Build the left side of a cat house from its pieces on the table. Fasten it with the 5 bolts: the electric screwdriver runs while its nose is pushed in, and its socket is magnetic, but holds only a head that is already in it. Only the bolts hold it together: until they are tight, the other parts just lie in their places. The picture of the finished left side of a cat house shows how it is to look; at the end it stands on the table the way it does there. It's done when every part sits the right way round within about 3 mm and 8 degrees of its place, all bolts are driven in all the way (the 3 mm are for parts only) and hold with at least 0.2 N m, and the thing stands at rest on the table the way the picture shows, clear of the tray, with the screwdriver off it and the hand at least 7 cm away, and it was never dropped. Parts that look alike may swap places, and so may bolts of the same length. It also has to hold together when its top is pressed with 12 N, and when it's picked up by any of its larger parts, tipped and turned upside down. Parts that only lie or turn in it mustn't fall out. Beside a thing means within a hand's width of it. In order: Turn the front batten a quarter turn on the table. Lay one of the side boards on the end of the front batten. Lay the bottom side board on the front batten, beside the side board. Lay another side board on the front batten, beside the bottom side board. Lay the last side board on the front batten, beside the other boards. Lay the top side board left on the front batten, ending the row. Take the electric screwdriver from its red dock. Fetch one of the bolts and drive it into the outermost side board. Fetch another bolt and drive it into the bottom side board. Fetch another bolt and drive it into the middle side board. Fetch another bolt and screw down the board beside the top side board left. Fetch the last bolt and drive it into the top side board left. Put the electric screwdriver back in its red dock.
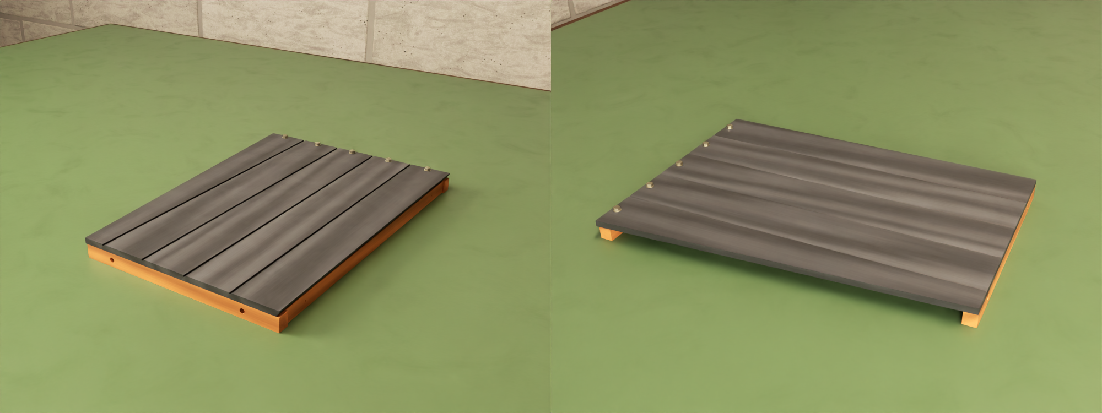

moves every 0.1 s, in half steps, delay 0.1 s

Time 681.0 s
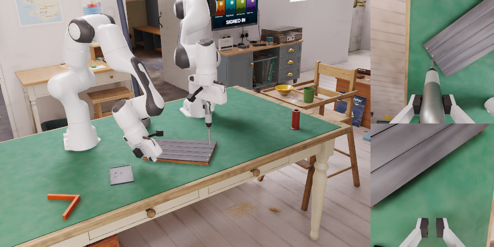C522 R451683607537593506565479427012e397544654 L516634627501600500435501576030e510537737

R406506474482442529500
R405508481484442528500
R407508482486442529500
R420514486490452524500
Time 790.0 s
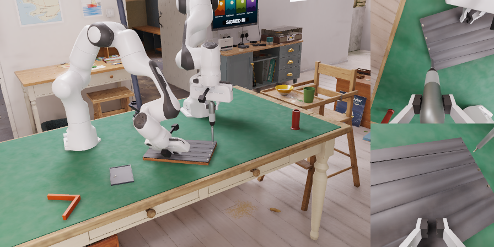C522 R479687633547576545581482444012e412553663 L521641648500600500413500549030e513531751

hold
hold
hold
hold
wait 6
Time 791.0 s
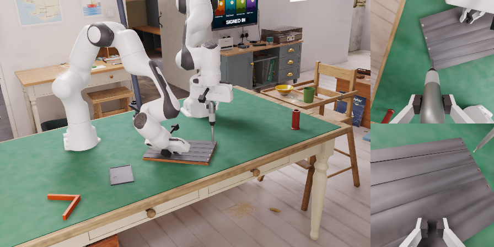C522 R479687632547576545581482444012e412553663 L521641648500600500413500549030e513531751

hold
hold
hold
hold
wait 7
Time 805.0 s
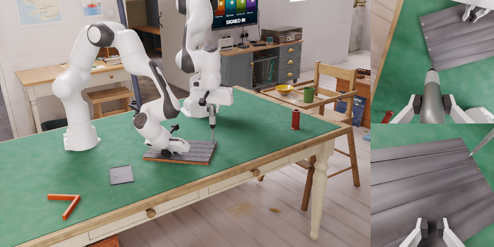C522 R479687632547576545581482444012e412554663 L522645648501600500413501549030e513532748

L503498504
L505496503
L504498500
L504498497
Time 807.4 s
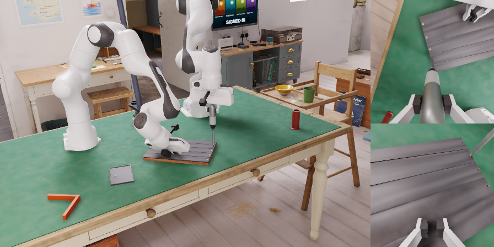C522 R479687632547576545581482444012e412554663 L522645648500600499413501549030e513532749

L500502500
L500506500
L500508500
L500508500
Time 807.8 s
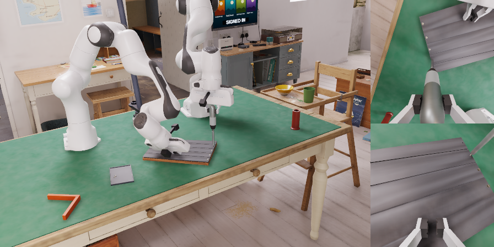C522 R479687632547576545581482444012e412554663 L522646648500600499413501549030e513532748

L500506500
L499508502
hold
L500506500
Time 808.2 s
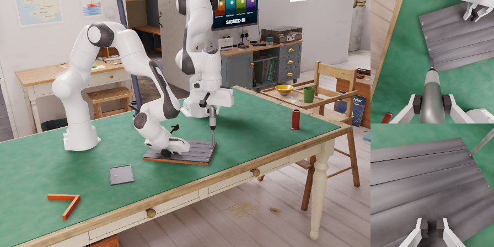C522 R479687632547576545581482444012e412554663 L522647648500600499413501549030e513532748

L500508500
hold
L499508502
hold
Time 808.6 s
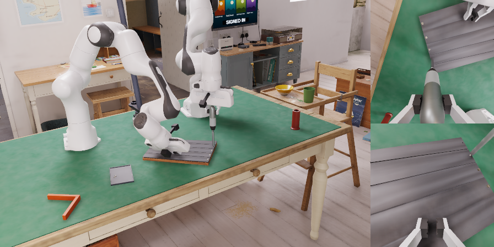C522 R479687632547576545581482444012e412554663 L522647648500600500413500549030e513532747

hold
L500508500
hold
hold
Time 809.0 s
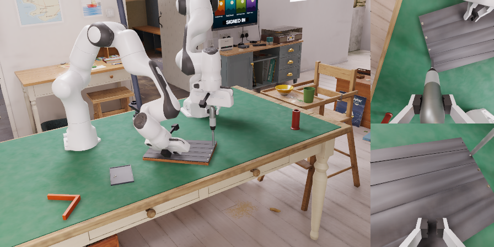C522 R479687632547576545581482444012e412554663 L522647648500600500413501549030e513532747

hold
hold
hold
L501508503
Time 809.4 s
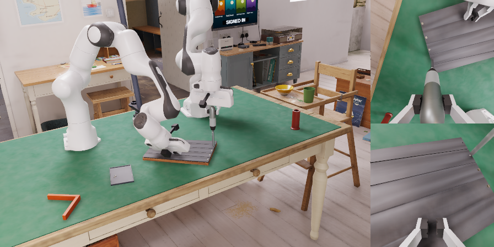C522 R479687632547576545581482444012e412554663 L522647648500600500413501549030e513533747

hold
L500510500
hold
hold
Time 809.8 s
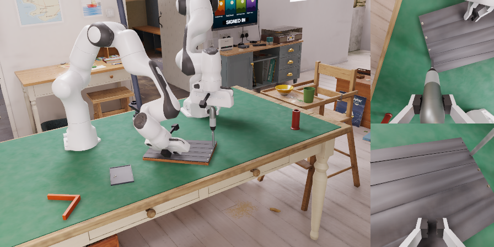C522 R479687632547576545581482444012e412554663 L522647648500600500413500549030e513533747

R500506500 L499508502
hold
hold
hold
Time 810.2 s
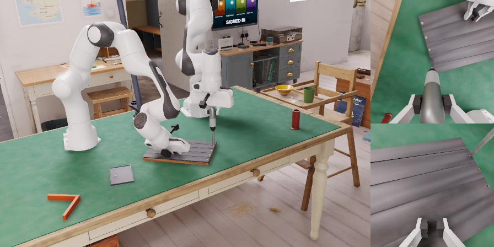C522 R480687632547576545581482444012e412554663 L522647648501600500413501549030e513533747

L500508500
hold
L499510502
hold
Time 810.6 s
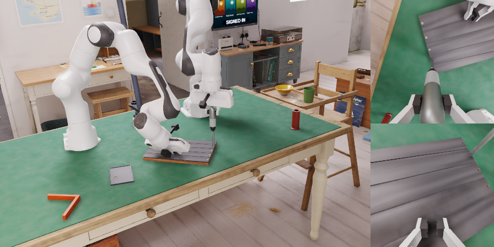C522 R480687632547576545581482444012e412554663 L522648648500600500413500549030e513533747

hold
hold
hold
hold
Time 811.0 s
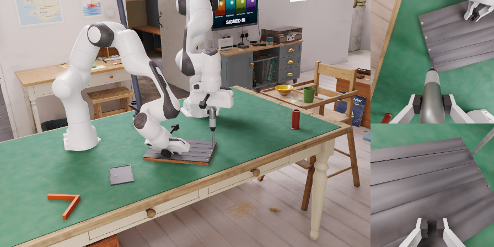C522 R480687632547576545581482444012e412554663 L522648648501600500413501549030e513533747

L500508500
hold
hold
hold
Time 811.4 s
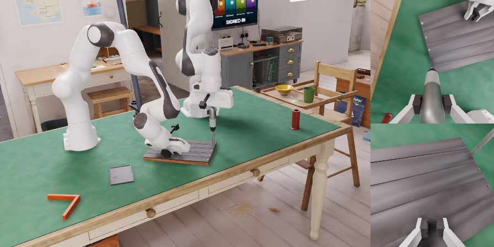C522 R480687632547576545581482444012e412554663 L522648648501600500413501549030e513533747

hold
hold
hold
hold
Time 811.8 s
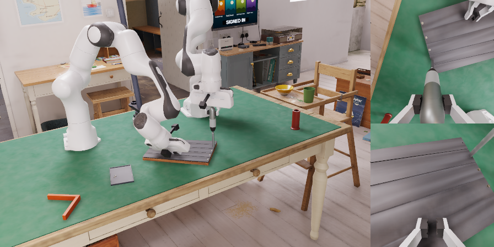C522 R480687632547576545581482444012e412554663 L522648648501600500413501548030e513533747

hold
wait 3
L500508500
hold
hold
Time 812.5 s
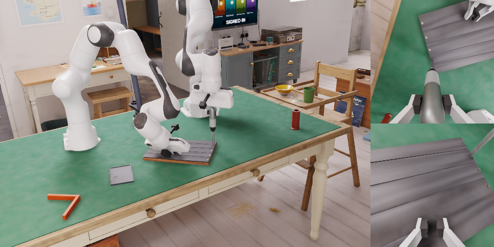C522 R480687632547576545581482444012e412554663 L522648648501600500413500549030e513533746

L499508502
hold
hold
hold
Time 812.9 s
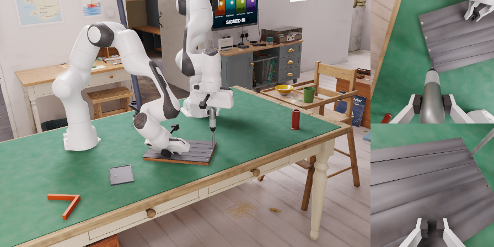C522 R480687632547576545581482444012e412554663 L522648648501600500413501549030e513533746

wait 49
L500506500
L499500502
L499494502
L501490503
L501482503
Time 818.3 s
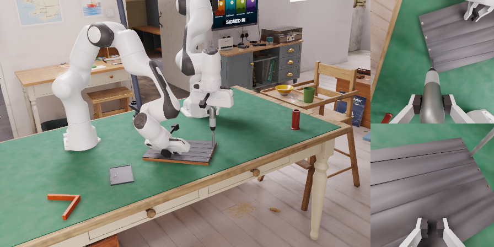C522 R480687632547576545581482444012e412554663 L522647648501600499413501549030e513533747

L500472500
L498462499
L499450497
R500500500 L499448497
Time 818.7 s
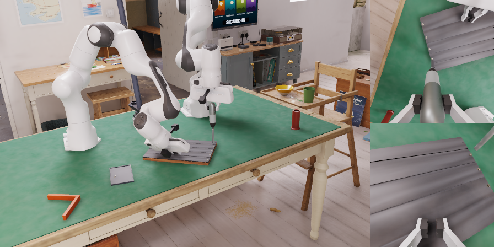C522 R479687632547576545581482444012e412554663 L522641648500600499413501549030e513532750

R499490502 L501458498
R495480497497500501500 L500476500
R485470490496500505500 L500488500
R466470479494500508500
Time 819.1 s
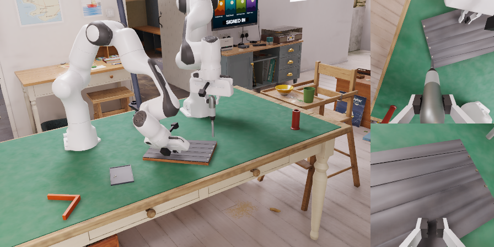C522 R479684632547577544581482444012e411552663 L522634648500600499413501549030e513531755

R441484465488500512500
R422498455483500516500
R411502450481502522500
R405502448480502524500e479482507
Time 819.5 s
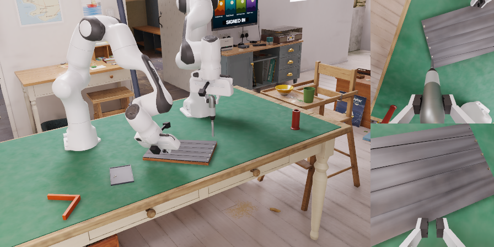C522 R465681624539585536583485446012e405547664 L522634648500600499413501549030e513531755

R405504448481500522500
R405506448481500522500
R404506447480502524500
R404506447480500524500
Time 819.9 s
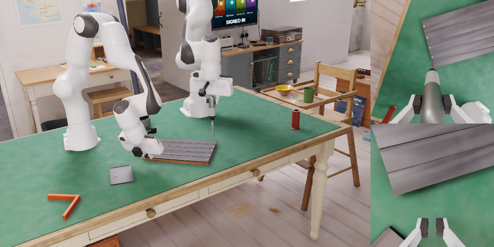C522 R445682613525594523584491447012e400544664 L522634648500600499413501549030e513531755

R402506446480500524500
R404506447480502524500e501500503
R407506449480502524500
R419510456481500520500
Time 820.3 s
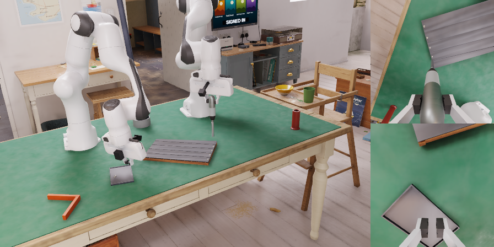C522 R425683602510599509585497447012e398542663 L522634648500600499413501549030e513531755

R439520466486500515500
R462528477491500509500
R483530490496500505500
R495522497
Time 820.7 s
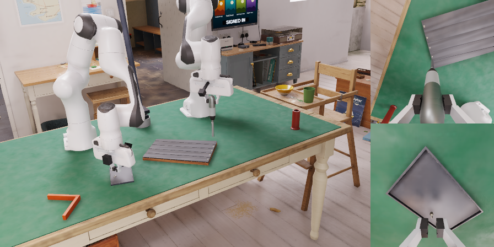C522 R414687596501600501585500447012e402545661 L522634648500600499413501549030e513531755

R501512503
hold
hold
hold
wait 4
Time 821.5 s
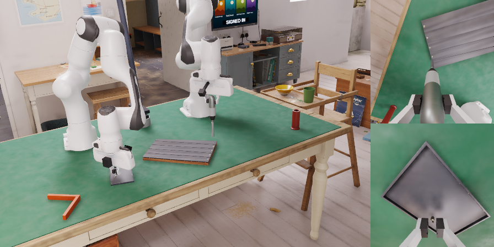C522 R414689596500600500585500447012e404547660 L522634648500600499413501549030e513531755

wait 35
R500500500500498500500
R499500497500494500500
R499500497500486500500
R498500499499474502500
R500500500499466502500
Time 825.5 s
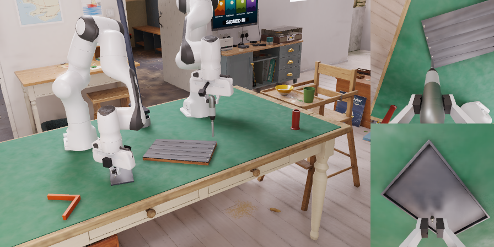C522 R414690596500600500588500452012e404547660 L522634648500600499413501549030e513531755

R499500502500462500500
R499500502500464500500e495498496
R498500499500474500500
R500500500500484500500
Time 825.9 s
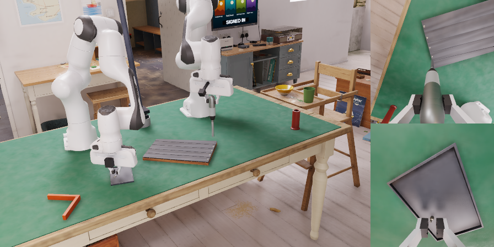C522 R413689596499600500597500476012e403547658 L522634648500600499413501549030e513531755

R500500500
hold
hold
hold
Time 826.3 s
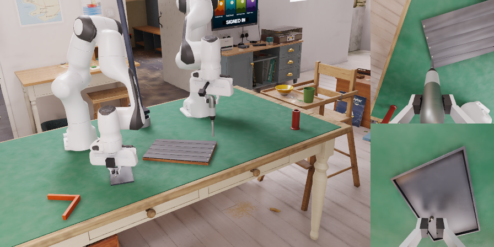C522 R413690596500600500599500483012e402547658 L522634648500600499413501549030e513531755

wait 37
R500500500500506500500
R500500500500516500500
R500500500500528500500
R501500498500536500500
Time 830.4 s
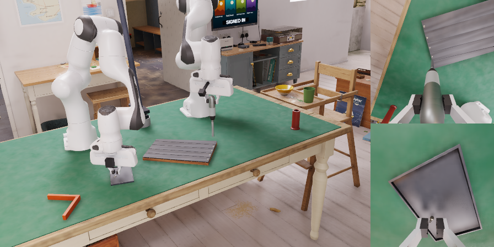C522 R413690596500600500597500475012e403547658 L522634648500600499413501549030e513531755

R501500498500540500500
R501500498500538500500
R502500501500526500500
R500500500500516500500
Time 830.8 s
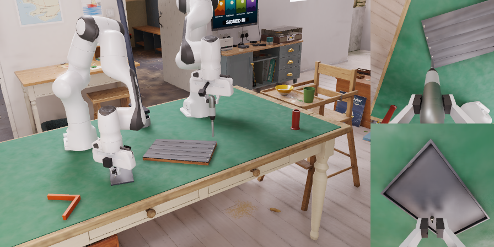C522 R414690596500600500586500449012e404548660 L522634648500600499413501549030e513531755

hold
hold
hold
hold
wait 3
